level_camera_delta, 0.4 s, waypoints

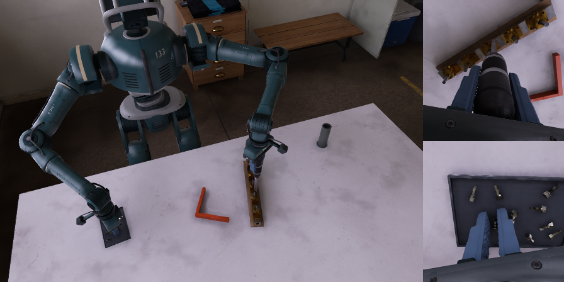R -420 1107 616, 0 100 0, -61 0 79, 12. L 116 934 768, -2 100 2, -68 0 -73, 33. Base. Camera 1123, -4 72 69, 100 5 0

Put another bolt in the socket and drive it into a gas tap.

R501503500 L500505500500500500467 B500500500
